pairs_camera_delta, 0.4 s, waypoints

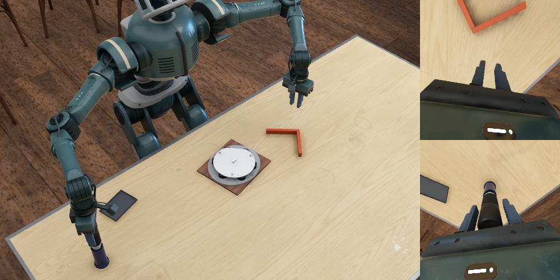R -351 280 1531, 2 71 71, 8 70 -71, 54. L 338 -147 2020, 3 71 71, -78 -43 46, 22. Base. Camera 1432, -2 -71 -71

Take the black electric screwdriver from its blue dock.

R: position x=+1 y=+5 z=+5 rotation rx=-0.1 ry=+0.2 rz=-0.3 | L: position x=+0 y=+0 z=+0 | base forward=+0 left=+0 turn_left=+0.0
